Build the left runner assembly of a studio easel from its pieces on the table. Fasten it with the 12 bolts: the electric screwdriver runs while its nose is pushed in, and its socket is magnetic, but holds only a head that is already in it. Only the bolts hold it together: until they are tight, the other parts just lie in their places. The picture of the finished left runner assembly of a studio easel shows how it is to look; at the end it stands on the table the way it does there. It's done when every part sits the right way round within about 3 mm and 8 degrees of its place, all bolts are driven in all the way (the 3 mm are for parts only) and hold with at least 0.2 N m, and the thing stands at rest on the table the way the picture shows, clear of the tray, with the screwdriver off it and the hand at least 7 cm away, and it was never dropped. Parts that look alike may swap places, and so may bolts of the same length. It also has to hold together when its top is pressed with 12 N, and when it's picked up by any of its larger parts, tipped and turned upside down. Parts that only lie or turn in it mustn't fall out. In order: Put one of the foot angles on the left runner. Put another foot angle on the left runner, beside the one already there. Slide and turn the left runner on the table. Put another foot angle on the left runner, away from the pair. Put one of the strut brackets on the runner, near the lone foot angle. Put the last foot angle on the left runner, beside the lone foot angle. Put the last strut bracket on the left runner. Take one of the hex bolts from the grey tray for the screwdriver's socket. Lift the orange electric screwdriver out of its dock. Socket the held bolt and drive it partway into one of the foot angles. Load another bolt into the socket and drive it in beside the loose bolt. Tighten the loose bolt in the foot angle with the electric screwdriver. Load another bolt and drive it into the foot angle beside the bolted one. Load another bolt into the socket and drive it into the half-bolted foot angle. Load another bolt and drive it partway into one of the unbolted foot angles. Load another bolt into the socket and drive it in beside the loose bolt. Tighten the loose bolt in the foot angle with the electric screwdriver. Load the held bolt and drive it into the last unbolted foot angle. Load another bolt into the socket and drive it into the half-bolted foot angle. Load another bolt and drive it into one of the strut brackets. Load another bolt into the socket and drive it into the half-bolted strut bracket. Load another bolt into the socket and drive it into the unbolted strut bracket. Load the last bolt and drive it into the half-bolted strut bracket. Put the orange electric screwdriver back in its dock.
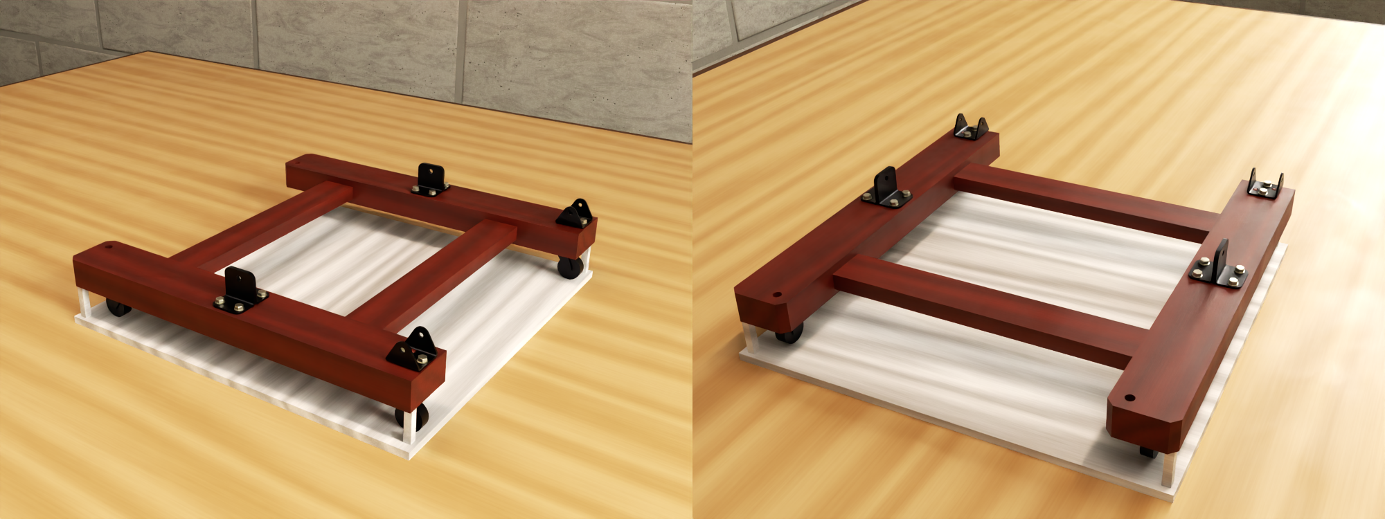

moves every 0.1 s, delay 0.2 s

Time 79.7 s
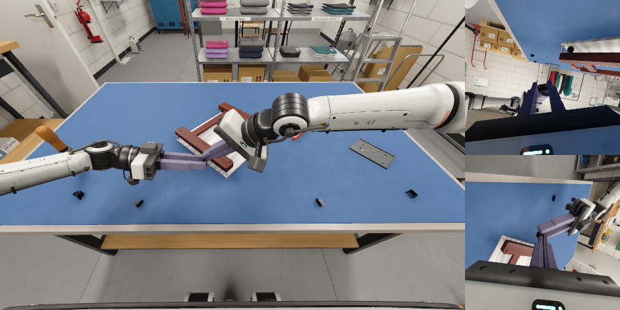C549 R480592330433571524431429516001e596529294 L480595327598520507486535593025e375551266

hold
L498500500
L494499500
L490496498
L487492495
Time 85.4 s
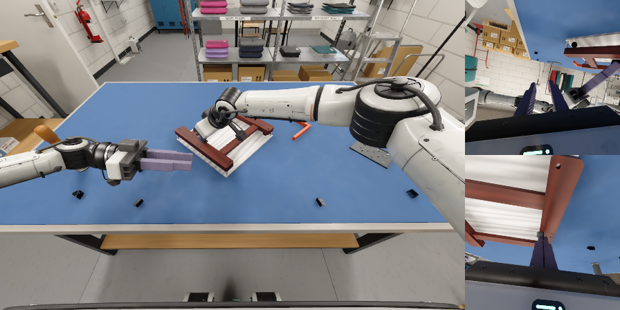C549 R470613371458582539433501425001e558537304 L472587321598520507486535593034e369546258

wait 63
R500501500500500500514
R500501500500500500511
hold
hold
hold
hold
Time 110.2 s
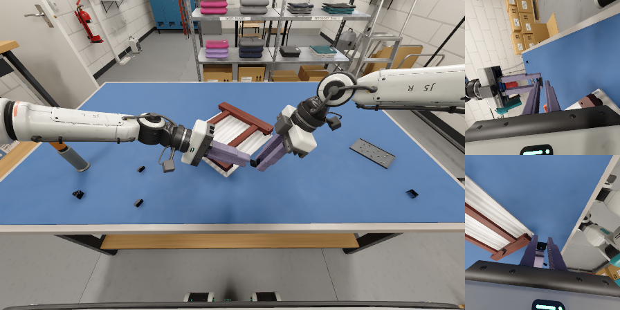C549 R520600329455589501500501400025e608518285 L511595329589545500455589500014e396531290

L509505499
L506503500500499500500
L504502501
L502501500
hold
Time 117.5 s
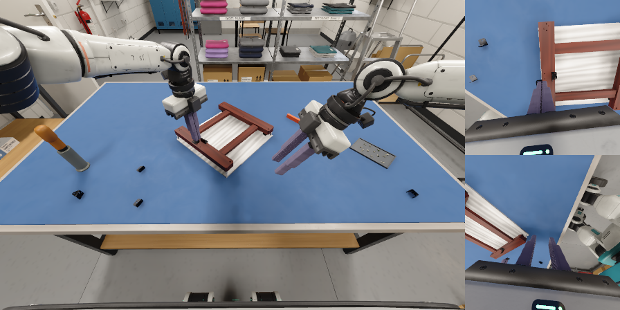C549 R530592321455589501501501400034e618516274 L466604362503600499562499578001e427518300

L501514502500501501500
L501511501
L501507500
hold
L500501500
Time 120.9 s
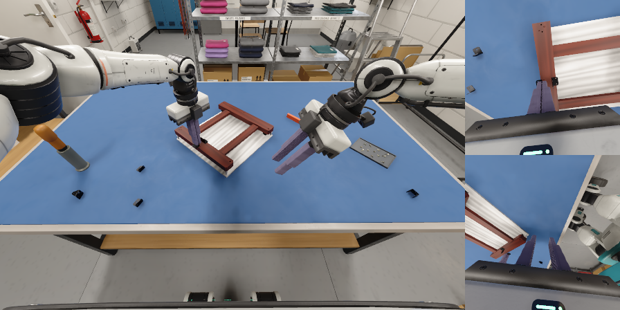C549 R530592321455589501501501400034e618517274 L466611364500600499566501575001e430524302

L502504503
L501504501
hold
L500501500
hold
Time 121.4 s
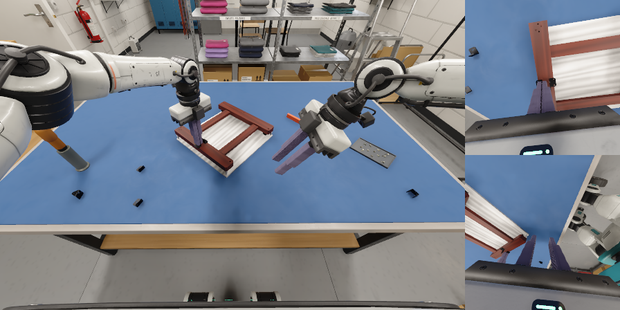C549 R530592321455589501501501400034e618517274 L467613365500600499566501575001e433527302

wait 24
L500500500500500500514
L500500500500500500506
hold
L500496500
L500491500
L501487501
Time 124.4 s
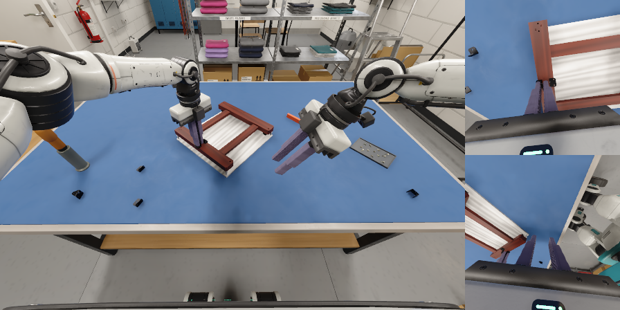C549 R530592321455589501501501400034e618517274 L467613365500600499566501575003e433527302

L501487502
L503491503
L504496504500500500529
L503500503
L502500503
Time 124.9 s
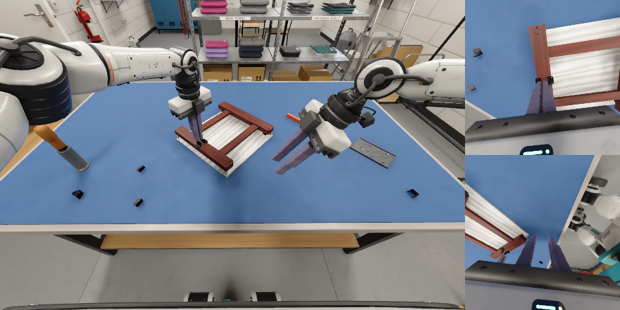C549 R530592321455589501501501400034e618517274 L468608366500600499566501575004e433524302

hold
hold
hold
hold
hold
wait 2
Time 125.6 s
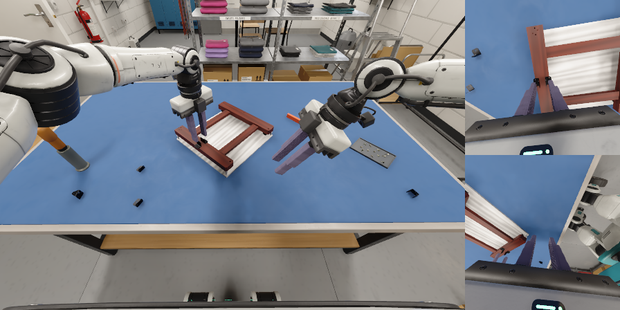C549 R530592321455589501501501400034e618517274 L469608367500600499566501575033e436526302

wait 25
L500501500
L500504500
L500508500
L500513500
L501515500
L501512500
L500509500
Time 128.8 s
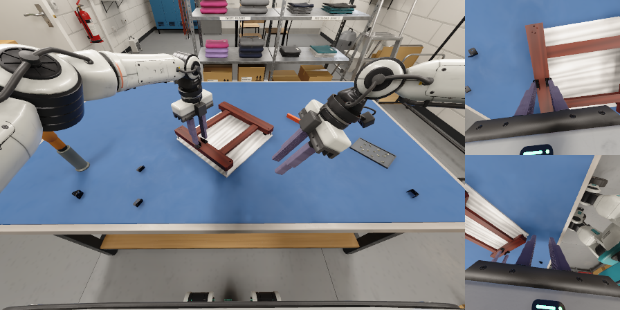C549 R530592321455589501501501400034e618517274 L469612367500600499566501575033e436527303

hold
hold
L500500500500500500497
L500500500500500500496
L500500500500500500508
hold
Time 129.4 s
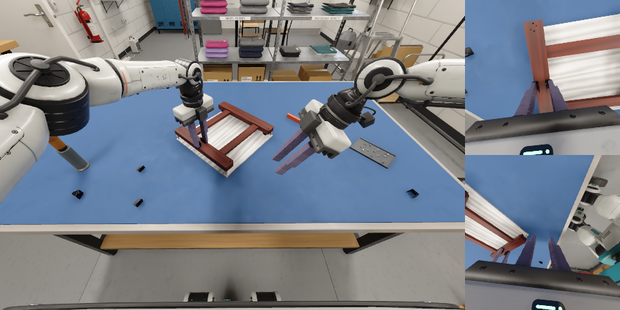C549 R530592321455589501501501400034e618517274 L469615367500600499566501575033e436530303

L500500500500500500497
hold
hold
L500500500500500500497
hold
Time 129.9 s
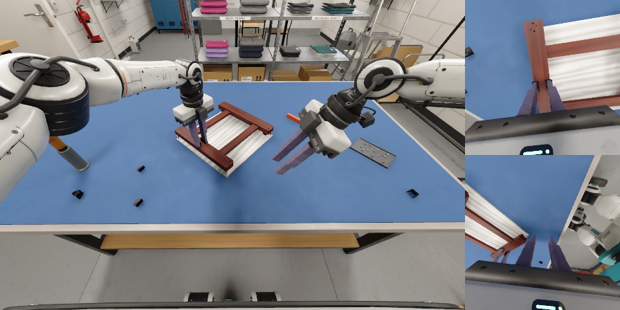C549 R530592321455589501501501400034e618517274 L469615367500600499566501575025e436530303

L500500500500500500497
hold
L500500500500500500497
hold
L500500500500500500497
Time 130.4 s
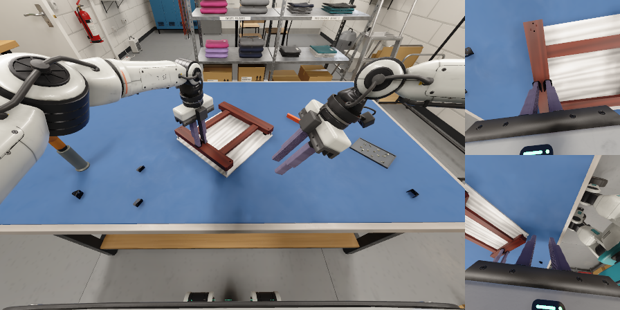C549 R530592321455589501501501400034e618517274 L469615367500600499566501575016e436530303

hold
L500500500500500500497
hold
L500500500500500500497
hold
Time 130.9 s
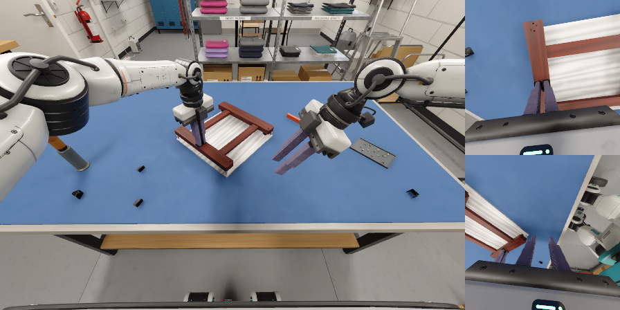C549 R530592321455589501501501400034e618517274 L469615367500600499566501575010e436530303

L500501501500500500497
hold
hold
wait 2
L500501500500500500508
hold
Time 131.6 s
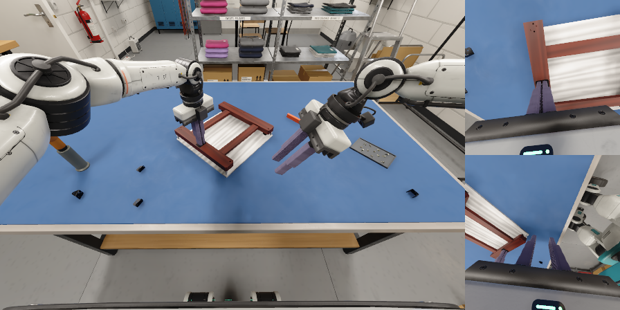C549 R530592321455589501501501400034e618517274 L469615367500600499566501575003e437530303

hold
hold
hold
hold
hold
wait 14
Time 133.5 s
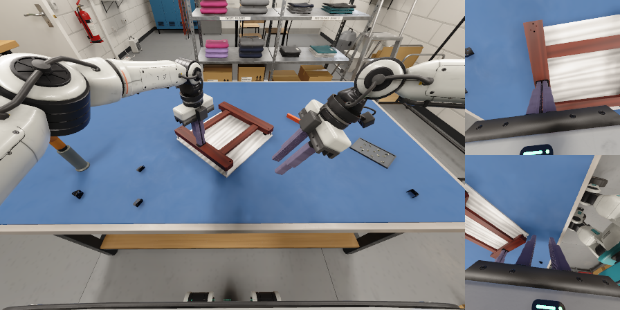C549 R530592321455589501501501400034e618517274 L469615367500600499566501575004e437530303

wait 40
L500501500500500500519
hold
hold
hold
hold
hold
L500498500
L500495500
L500489500
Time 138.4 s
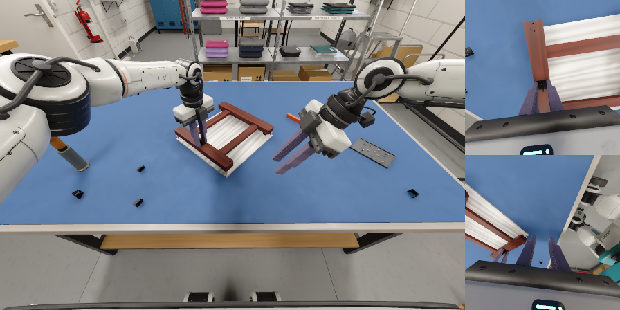C549 R530592321455589501501501400034e618517274 L469615367500600499566501575023e437530303

L501482501
L501477501
L501475500
L500477500
L500483499
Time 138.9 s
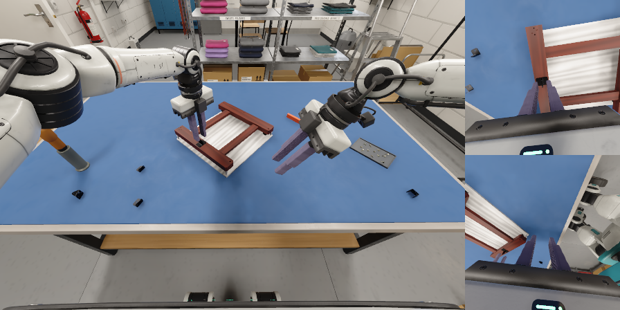C549 R530592321455589501501501400034e618517274 L469607367500600499566501575023e436526303

L500489499
hold
hold
hold
L500500500
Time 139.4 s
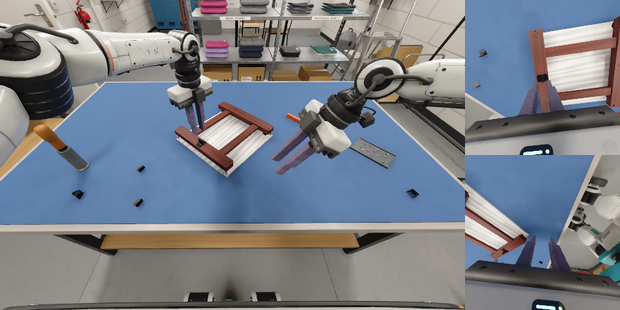C549 R530592321455589501501501400034e618517274 L469600367500600499566501575023e436522302

hold
R501500500 B500500497
R503500499500501500500 L504500501500501500500 B499500490
R508500498500502500500 L512500502500502500500 B498500480
R513500496500503500500 L519500503500504500500 B498500470
R516500495500504500500 L522500503500504500500 B497500461
R516500494500504500500 L523501504500504500500 B497500452
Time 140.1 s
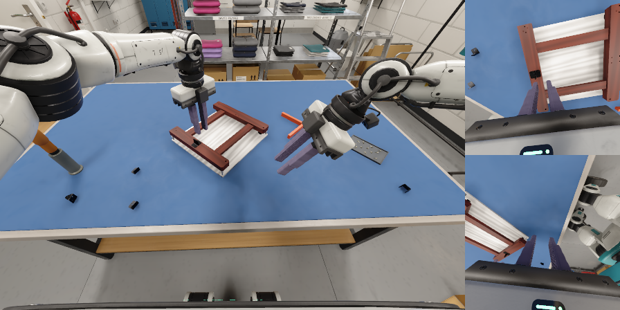C549 R533592321455589502498501400034e619517274 L472600368500600499568501573023e437523302

R515500494500504500500 L522500503501504500500 B496500444
R514500495500504500500 L521500502501504501500 B495500437
R512500495500504500500 L518500502500503501500 B495501432
R511500495499503500500 L537517476494514502500 B495501427
R509500496499502500500 L549530453489522503500 B494500424
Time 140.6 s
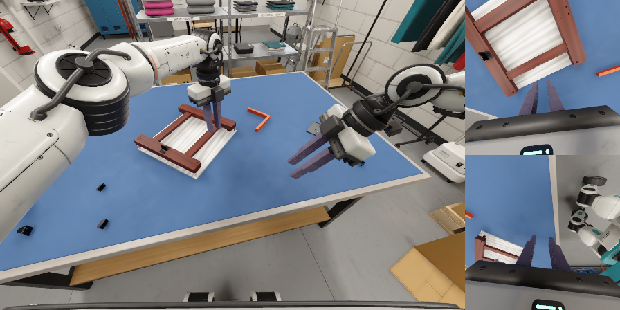C549 R541591318455589506491501400034e624519268 L484600369500600499573501568023e450529301

R507500497500502500500 L523510482497508501500 B494500422
R505500497 L490519483493497504500e509507497 B494500421
R501499499e501498498 L491516484493499503500 B494501421
L508504495499503500500 B494501423
R500501500 L480454555518486494500e476462507 B495500426
